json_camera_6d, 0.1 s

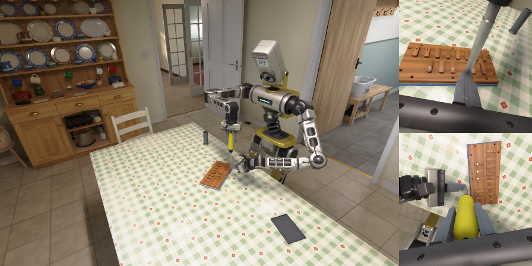R 187 45 1291, 5 88 46, -94 -12 32, 32. L 208 213 1375, -64 22 74, 64 -40 66, 0. Base. Camera 936, -5 -88 -47
{"right": {"position": [0.187, 0.045, 1.291], "rotation": [-0.339, 0.451, -0.826, -0.940, -0.120, 0.321], "gripper": 0.032}, "left": {"position": [0.208, 0.213, 1.375], "rotation": [-0.439, -0.891, -0.116, 0.636, -0.399, 0.661], "gripper": 0.000}, "base": [0.000, 0.000, 0.000]}

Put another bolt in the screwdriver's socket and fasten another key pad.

{"right": {"position": [0.187, 0.044, 1.290], "rotation": [-0.340, 0.442, -0.830, -0.940, -0.119, 0.321], "gripper": 0.000}, "left": {"position": [0.208, 0.213, 1.376], "rotation": [-0.438, -0.891, -0.116, 0.636, -0.399, 0.660], "gripper": 0.000}, "base": [0.000, 0.000, 0.000]}
